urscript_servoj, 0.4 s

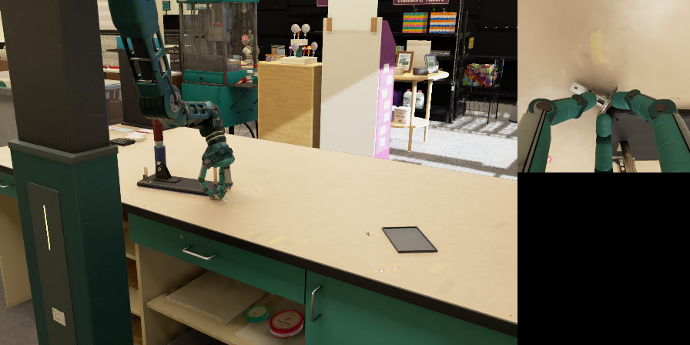R joints -17 14 67 -31 -97 -64, 425 58 28, 2 10 -99, 16 98 10, 21, tips 0 -19 152, 16 9 152, -17 10 152. Torso joints 789. Base. Camera -717 -969 543, 76 58 -28, 60 -80 -1
servoj([-0.2893, 0.2389, 1.1781, -0.5377, -1.6845, -1.1114])
rq_move(219)
set_thumb([0.000, -0.019, 0.152])
set_index([0.016, 0.009, 0.152])
set_middle([-0.017, 0.010, 0.152])
set_torso([0.789])
set_base([0.000, 0.000, 0.0000])

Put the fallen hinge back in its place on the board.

servoj([-0.2696, 0.2833, 1.0971, -0.5475, -1.7736, -0.9725])
set_middle([-0.017, 0.009, 0.152])
